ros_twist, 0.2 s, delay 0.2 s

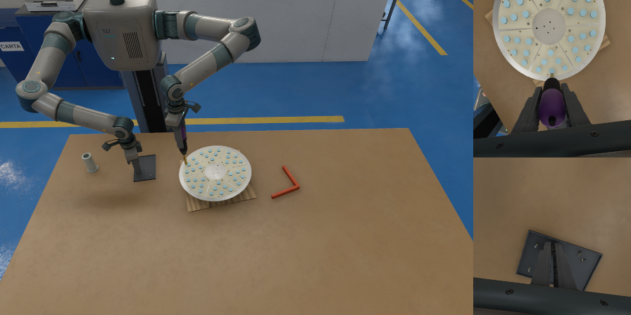R 563 56 15, 0 0 -100, -95 -32 0, 6. L 570 275 198, 0 0 -100, 97 -22 0, 35. Base. Camera 1496 467 1109, -67 2 -74, 3 100 0

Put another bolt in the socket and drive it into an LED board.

right_twist: {linear: {x: -0.016, y: 0.054, z: 0.000}, angular: {x: 0.00, y: 0.00, z: 0.00}}
right_gripper: {position: 0.003}
left_twist: {linear: {x: 0.002, y: 0.000, z: -0.004}, angular: {x: 0.00, y: 0.00, z: 0.00}}
left_gripper: {position: 0.000}
cmd_vel: {linear: {x: 0.000, y: 0.000}, angular: {z: 0.00}}
